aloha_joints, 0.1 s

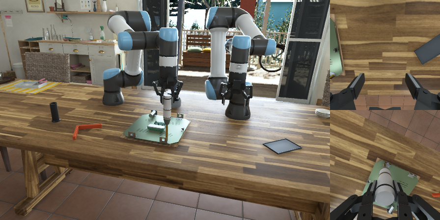R joints 36 28 72 100 90 14, 535 93 991, 1 0 -100, 37 -93 1, 35. L joints -16 -19 127 109 90 -16, 419 381 961, 1 0 -100, 0 100 0, 85. Camera 1522 347 1338, -90 -24 -37, -26 96 1
[-0.272, -0.328, 2.222, 1.898, 1.570, -0.271, 1.00, 0.633, 0.488, 1.255, 1.745, 1.575, 0.252, 0.41]

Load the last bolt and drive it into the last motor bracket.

[-0.272, -0.328, 2.222, 1.898, 1.570, -0.271, 1.00, 0.631, 0.489, 1.265, 1.752, 1.574, 0.250, 0.27]
